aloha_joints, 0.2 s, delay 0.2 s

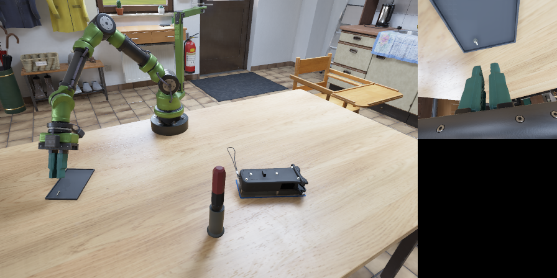R joints -32 -42 -136 103 -15 20 -40, -139 -510 75, 17 -56 -81, 96 26 2, 12. Camera 453 -982 584, -22 83 -52, 96 28 3
[-0.565, -0.724, -2.371, 1.803, -0.265, 0.340, -0.692, 0.13]

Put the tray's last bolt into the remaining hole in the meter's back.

[-0.591, -0.802, -2.420, 1.795, -0.263, 0.217, -0.657, 0.13]
